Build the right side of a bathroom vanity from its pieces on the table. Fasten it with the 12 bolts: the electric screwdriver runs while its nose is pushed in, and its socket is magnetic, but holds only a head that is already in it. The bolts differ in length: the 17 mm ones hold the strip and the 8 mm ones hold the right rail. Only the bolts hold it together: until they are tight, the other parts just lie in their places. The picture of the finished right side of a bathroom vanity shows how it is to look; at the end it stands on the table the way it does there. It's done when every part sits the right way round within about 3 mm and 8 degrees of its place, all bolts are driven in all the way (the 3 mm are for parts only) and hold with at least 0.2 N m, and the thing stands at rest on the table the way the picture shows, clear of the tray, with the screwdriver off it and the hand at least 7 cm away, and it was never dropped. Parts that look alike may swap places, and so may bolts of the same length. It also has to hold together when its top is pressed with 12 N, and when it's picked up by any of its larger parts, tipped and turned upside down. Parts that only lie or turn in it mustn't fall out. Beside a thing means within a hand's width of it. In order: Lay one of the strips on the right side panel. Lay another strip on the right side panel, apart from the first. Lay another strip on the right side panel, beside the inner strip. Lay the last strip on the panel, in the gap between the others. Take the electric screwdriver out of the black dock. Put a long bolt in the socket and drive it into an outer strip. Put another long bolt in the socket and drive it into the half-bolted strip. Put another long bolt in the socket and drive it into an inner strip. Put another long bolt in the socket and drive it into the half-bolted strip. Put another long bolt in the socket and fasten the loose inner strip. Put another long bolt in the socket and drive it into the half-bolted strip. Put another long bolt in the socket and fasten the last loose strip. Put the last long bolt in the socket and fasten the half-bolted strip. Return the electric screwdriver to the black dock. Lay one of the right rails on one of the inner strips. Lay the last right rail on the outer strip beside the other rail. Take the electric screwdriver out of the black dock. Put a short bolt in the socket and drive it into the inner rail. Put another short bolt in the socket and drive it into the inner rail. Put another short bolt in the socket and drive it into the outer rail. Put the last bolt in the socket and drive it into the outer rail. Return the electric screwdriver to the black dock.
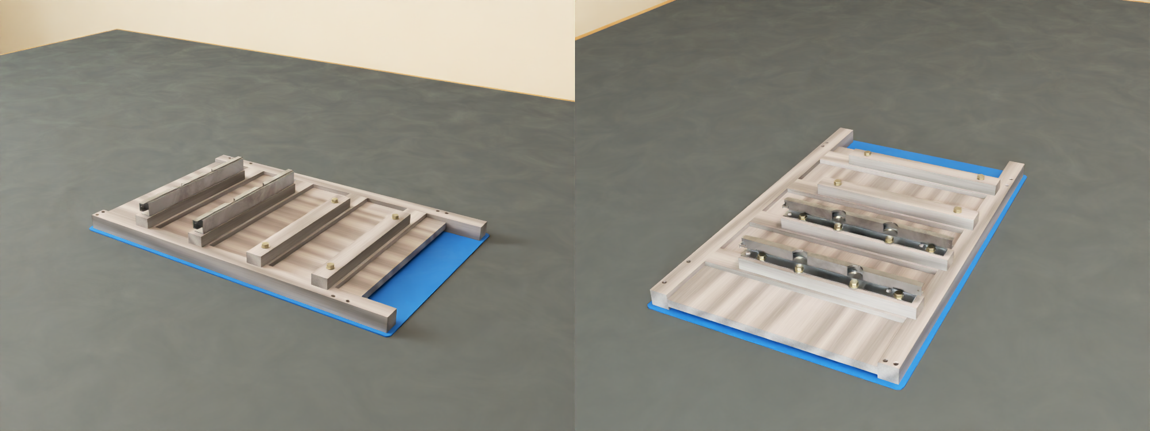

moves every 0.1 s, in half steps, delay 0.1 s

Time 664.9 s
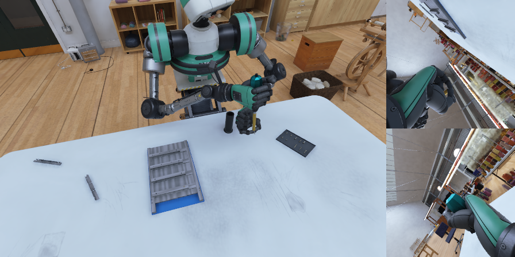C543 R558572379597479510507481402000t536564603i520536571m506534571r491529568l480528567e443631427 L550621375529485405594486531000t518460606i519448608m506455563r490457556l478458551e608628496

L501496501520516505500
L501496501521518503500
Rl498511481 L502496504517526502500
L502496504513532501500
L501496501510536501500
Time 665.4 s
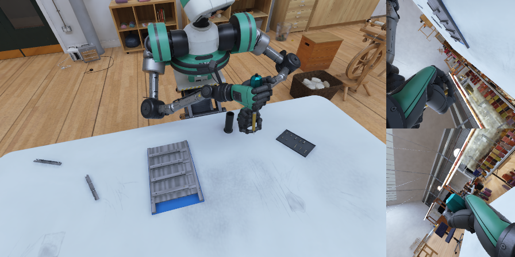C543 R558572379597480511507481402000t536564603i520536571m506534571r491529568l480528567e443630427 L549622375514501401598485513000t518460606i519448608m506455563r490457556l478458551e620612491

L500496500509538503500
L501498499507536501500
Rt498510493 L504498498508536500500e513426468
L504498498508536500500
L504500498510538498500
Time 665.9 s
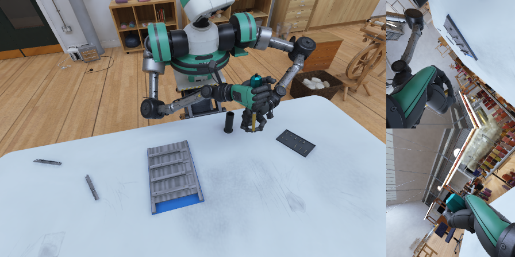C543 R557572379597480511507481402000t536564603i520536571m506534571r491529568l480528567e443630426 L549621375482508402597486481000t518460606i519448608m506455563r490457556l478458551e627591485

L501498499510538498500
L501498499510538498500e492472462
L500500500508538497500
Rt498509494 L500500500508538497500
L499502501508538497500
